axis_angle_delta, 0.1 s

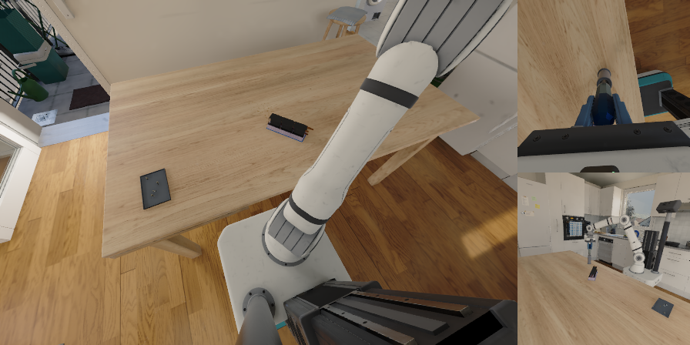R 344 -474 954, 0 0 -100, -98 18 0, 29. Base. Camera -13 126 1379, 48 -18 -86, -35 -94 0

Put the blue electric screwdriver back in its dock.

position: 0.0 0.0 -0.3; rotation: -0.29 0.09 -0.95 0.1; gripper: 0.0
